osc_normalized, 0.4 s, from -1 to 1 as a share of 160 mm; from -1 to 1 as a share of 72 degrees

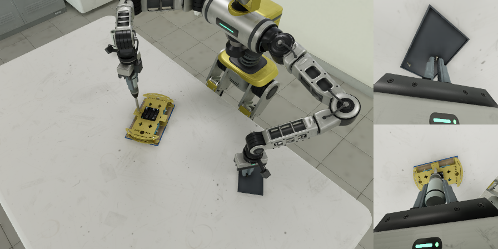R 490 -119 985, 1 -1 -100, -84 -55 0, 35. L 337 383 778, 0 0 -100, 88 -48 0, 10. Base. Camera 858 651 1822, -38 -46 -80, -76 65 -1

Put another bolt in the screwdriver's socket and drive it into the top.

[-0.001, 0.001, -0.032, 0.000, 0.000, 0.000, 0.55, -0.001, -0.005, -0.019, 0.000, 0.000, 0.000, 0.81, 0.000, 0.000, 0.000]
